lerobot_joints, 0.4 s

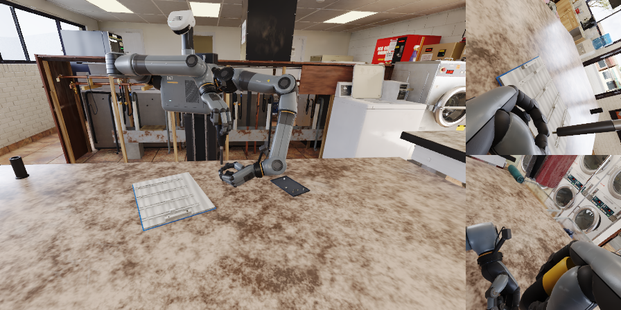R joints 100 12 -72 81 -110 62 -130, 409 291 1025, 1 4 -100, 69 73 4, 27, tips 17 27 123, 26 70 125, 6 70 124, -14 42 56. L joints 40 88 -99 92 17 64 141, 407 289 858, -33 -94 0, -84 30 46, 0, tips 18 -40 107, 24 -49 108, 6 -44 70, -13 -41 62. Torso joints 633. Base. Camera 1150 526 1245, -90 -23 -38, -26 97 2
{"right_j1.pos": 99.6, "right_j2.pos": 11.9, "right_j3.pos": -72.5, "right_j4.pos": 81.5, "right_j5.pos": -110.4, "right_j6.pos": 62.0, "right_j7.pos": -129.6, "right_grip.pos": 28, "right_thumb_x.pos": 17.1, "right_thumb_y.pos": 26.6, "right_thumb_z.pos": 123.1, "right_index_x.pos": 25.6, "right_index_y.pos": 70.1, "right_index_z.pos": 124.7, "right_middle_x.pos": 5.6, "right_middle_y.pos": 69.5, "right_middle_z.pos": 123.9, "right_ring_x.pos": -13.5, "right_ring_y.pos": 42.4, "right_ring_z.pos": 56.4, "left_j1.pos": 39.7, "left_j2.pos": 88.0, "left_j3.pos": -99.5, "left_j4.pos": 91.6, "left_j5.pos": 16.9, "left_j6.pos": 63.6, "left_j7.pos": 140.9, "left_grip.pos": 0, "left_thumb_x.pos": 17.7, "left_thumb_y.pos": -39.8, "left_thumb_z.pos": 106.6, "left_index_x.pos": 24.1, "left_index_y.pos": -49.3, "left_index_z.pos": 108.0, "left_middle_x.pos": 5.6, "left_middle_y.pos": -43.7, "left_middle_z.pos": 70.2, "left_ring_x.pos": -13.3, "left_ring_y.pos": -41.1, "left_ring_z.pos": 62.2, "t1.pos": 633.4, "forward.pos": 0.0, "left.pos": 0.0, "turn_left.pos": 0.0}

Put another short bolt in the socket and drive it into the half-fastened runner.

{"right_j1.pos": 99.7, "right_j2.pos": 11.9, "right_j3.pos": -72.4, "right_j4.pos": 81.6, "right_j5.pos": -110.4, "right_j6.pos": 62.1, "right_j7.pos": -129.5, "right_grip.pos": 12, "right_thumb_x.pos": 21.1, "right_thumb_y.pos": 59.7, "right_thumb_z.pos": 110.1, "right_index_x.pos": 25.6, "right_index_y.pos": 54.1, "right_index_z.pos": 119.7, "right_middle_x.pos": 4.6, "right_middle_y.pos": 52.8, "right_middle_z.pos": 116.9, "right_ring_x.pos": -13.4, "right_ring_y.pos": 42.5, "right_ring_z.pos": 56.3, "left_j1.pos": 39.7, "left_j2.pos": 88.0, "left_j3.pos": -99.4, "left_j4.pos": 91.7, "left_j5.pos": 16.9, "left_j6.pos": 63.6, "left_j7.pos": 140.9, "left_grip.pos": 0, "left_thumb_x.pos": 18.2, "left_thumb_y.pos": -40.0, "left_thumb_z.pos": 106.7, "left_index_x.pos": 24.2, "left_index_y.pos": -48.1, "left_index_z.pos": 107.8, "left_middle_x.pos": 5.6, "left_middle_y.pos": -43.7, "left_middle_z.pos": 70.1, "left_ring_x.pos": -13.1, "left_ring_y.pos": -41.1, "left_ring_z.pos": 62.8, "t1.pos": 633.5, "forward.pos": 0.0, "left.pos": 0.0, "turn_left.pos": 0.0}
